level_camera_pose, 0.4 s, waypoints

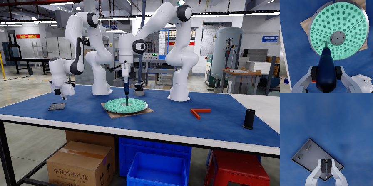R -538 322 1105, 7 99 14, 90 0 -44, 2. L -84 171 1009, 1 100 0, -2 0 100, 36. Camera 380, 0 24 97, 100 -1 0
R366580526507599514590500456002 L479543502501600500498500600036

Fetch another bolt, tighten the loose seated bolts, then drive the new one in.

R376577521523592532581500442000 L479544502501600499497501600027
